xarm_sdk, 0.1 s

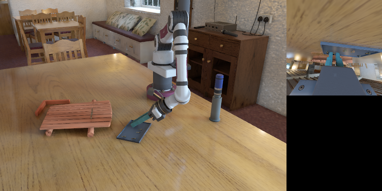R 275 219 17, 58 -54 -61, 69 73 0, 10. Camera 664 1038 550, -43 -81 -41, -88 47 -1
arm.set_servo_cartesian([274.6, 218.9, 17.1, 179.8, 52.3, 136.5])
arm.set_gripper_position(107)

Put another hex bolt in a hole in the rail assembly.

arm.set_servo_cartesian([274.6, 218.9, 16.0, 179.7, 52.4, 136.5])
arm.set_gripper_position(1)
